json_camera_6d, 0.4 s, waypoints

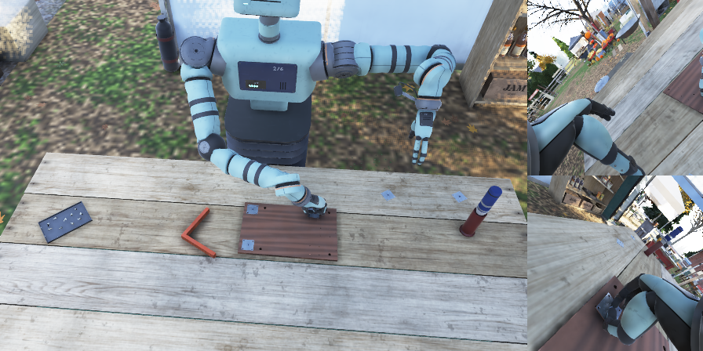R 168 128 1357, 0 63 77, 100 -2 1, 0, tips 15 31 90, 16 45 91, 5 37 59. L 422 -76 1152, 0 64 77, 9 -77 63, 81, tips 13 10 103, 18 -89 104, 3 -89 105. Base. Camera 1905, 0 -64 -77
{"right": {"position": [0.168, 0.128, 1.357], "rotation": [-0.024, -0.773, 0.634, 1.000, -0.020, 0.013], "gripper": 0.000, "thumb": [0.015, 0.031, 0.090], "index": [0.016, 0.045, 0.091], "middle": [0.005, 0.037, 0.059]}, "left": {"position": [0.422, -0.076, 1.152], "rotation": [-0.996, -0.066, 0.056, 0.086, -0.769, 0.633], "gripper": 0.081, "thumb": [0.013, 0.010, 0.103], "index": [0.018, -0.089, 0.104], "middle": [0.003, -0.089, 0.105]}, "base": [0.000, 0.000, 0.000]}

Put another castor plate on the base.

{"right": {"position": [0.171, 0.129, 1.359], "rotation": [-0.033, -0.773, 0.633, 0.999, -0.026, 0.020], "gripper": 0.000, "thumb": [0.014, 0.032, 0.090], "index": [0.016, 0.044, 0.091], "middle": [0.005, 0.037, 0.059]}, "left": {"position": [0.422, -0.077, 1.152], "rotation": [-0.996, -0.066, 0.055, 0.086, -0.769, 0.633], "gripper": 0.081, "thumb": [0.013, 0.010, 0.103], "index": [0.018, -0.089, 0.104], "middle": [0.003, -0.089, 0.105]}, "base": [0.000, 0.000, 0.000]}
